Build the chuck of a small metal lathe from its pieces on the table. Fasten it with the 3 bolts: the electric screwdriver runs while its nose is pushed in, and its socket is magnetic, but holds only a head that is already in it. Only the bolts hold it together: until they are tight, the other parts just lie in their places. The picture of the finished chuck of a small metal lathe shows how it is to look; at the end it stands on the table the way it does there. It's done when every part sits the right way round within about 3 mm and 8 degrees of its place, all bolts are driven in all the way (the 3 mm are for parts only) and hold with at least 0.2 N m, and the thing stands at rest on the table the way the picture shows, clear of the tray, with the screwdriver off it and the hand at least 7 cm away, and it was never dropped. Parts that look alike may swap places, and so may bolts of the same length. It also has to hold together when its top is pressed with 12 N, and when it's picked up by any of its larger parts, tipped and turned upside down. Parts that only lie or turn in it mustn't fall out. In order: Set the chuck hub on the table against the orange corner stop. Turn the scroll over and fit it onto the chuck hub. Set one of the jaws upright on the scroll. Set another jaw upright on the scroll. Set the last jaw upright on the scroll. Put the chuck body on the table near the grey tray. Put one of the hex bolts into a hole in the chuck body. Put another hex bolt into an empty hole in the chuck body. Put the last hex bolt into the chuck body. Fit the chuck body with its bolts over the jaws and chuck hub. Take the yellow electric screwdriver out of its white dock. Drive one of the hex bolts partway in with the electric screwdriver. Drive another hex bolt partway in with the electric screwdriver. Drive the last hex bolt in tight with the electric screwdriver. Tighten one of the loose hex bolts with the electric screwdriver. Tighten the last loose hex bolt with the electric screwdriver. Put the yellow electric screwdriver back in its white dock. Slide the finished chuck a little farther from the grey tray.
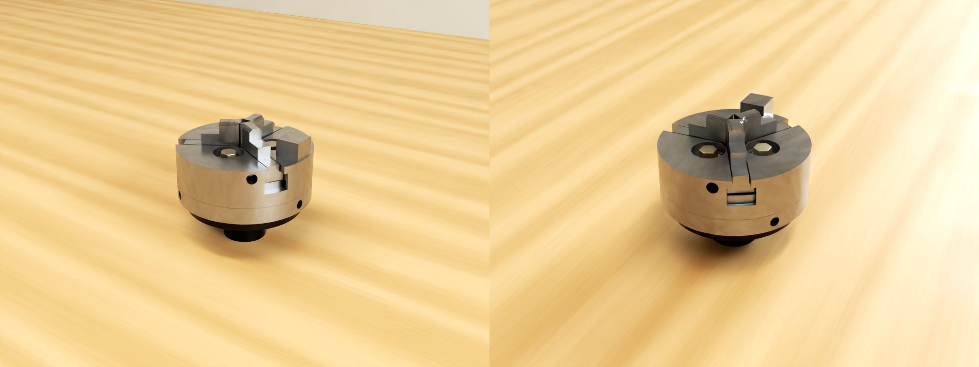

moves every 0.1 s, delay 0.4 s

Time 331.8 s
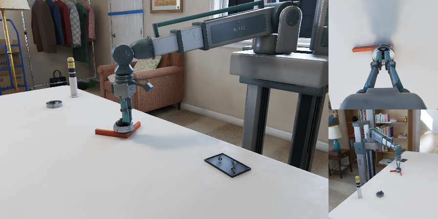C518 R464580479503600500464501407007e487518485

R501501500
hold
R501501499
hold
hold
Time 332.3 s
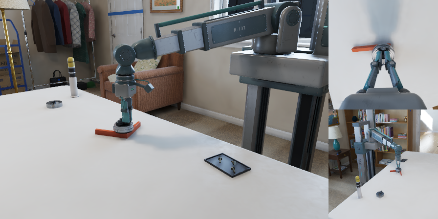C518 R464580479501600500464501407007e487518484

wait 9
R500500500500500500514
R500500500500500500510
hold
hold
hold
hold
